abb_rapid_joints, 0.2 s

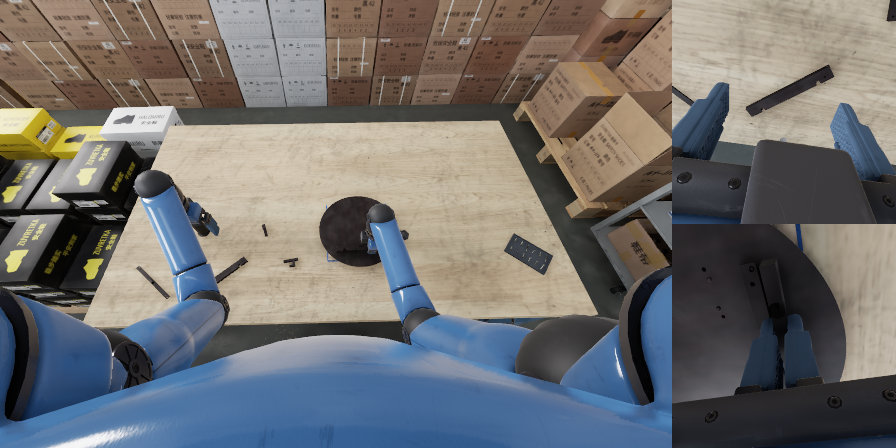R joints -11 8 83 0 -91 -80, 481 -139 44, 0 0 -100, -100 -1 0, 10. L joints 26 18 97 0 -115 -26, 485 417 195, 1 0 -100, 0 -100 0, 94. Torso joints 745. Base. Camera 97 -1 894, 50 -1 -87, -2 -100 0
T_ROB_R: MoveAbsJ [-11.1,8.3,83.2,-0.3,-91.4,-79.7], vmax, fine, tool0;
T_ROB_R: g_MoveTo 9.5;
T_ROB_L: MoveAbsJ [26.2,18.1,97.1,0.0,-115.1,-26.2], vmax, fine, tool0;
T_ROB_L: g_MoveTo 94.0;
Set_torso [745.3];
Set_base [0.0,0.0,0.0];

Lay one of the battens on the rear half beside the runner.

T_ROB_R: MoveAbsJ [-11.1,8.3,82.7,-0.3,-90.9,-79.7], vmax, fine, tool0;
T_ROB_R: g_MoveTo 0.0;
Set_base [0.0,0.1,0.0];
